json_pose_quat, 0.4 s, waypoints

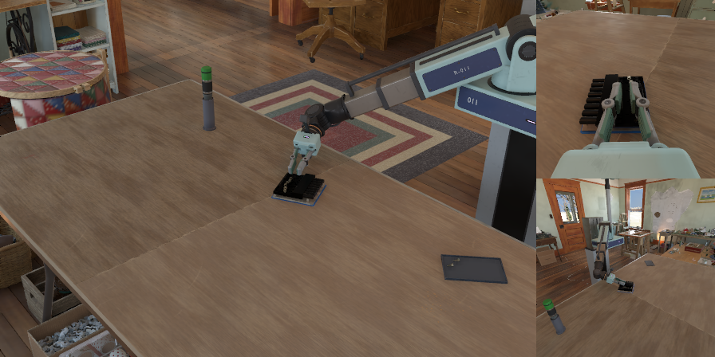R 595 -345 63, 84 45 -30, 47 -88 0, 14. Base. Camera 1782 924 1040, -56 -66 -50, -76 65 -1
{"arm": {"position": [0.595, -0.345, 0.063], "rotation": [0.147, -0.781, -0.196, -0.575], "gripper": 0.014}, "base": [0.000, 0.000, 0.000]}

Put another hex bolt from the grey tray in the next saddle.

{"arm": {"position": [0.585, -0.235, 0.082], "rotation": [0.109, -0.886, -0.249, -0.376], "gripper": 0.021}}
